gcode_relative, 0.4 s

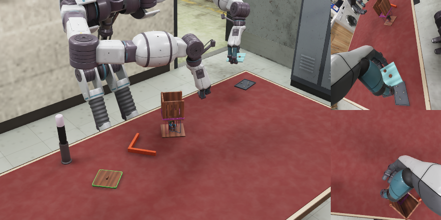R 628 84 250, -56 41 -72, 71 -20 -67, 31, tips 21 32 153, 34 84 154, 9 84 154. L 428 536 201, -1 24 -97, -51 83 21, 72, tips 22 -8 153, 34 -101 154, 9 -101 154. Base. Camera 1909 -1136 1180, -67 53 -51, 63 78 -2

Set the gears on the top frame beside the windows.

T1 G91 G1 X4.6 Y18.6 Z-6.4 A4.1 B4.8 C1.3 S31.5
T2 G91 G1 X28.0 Y-76.7 Z7.1 A1.3 B-2.9 C-15.8 S57.5
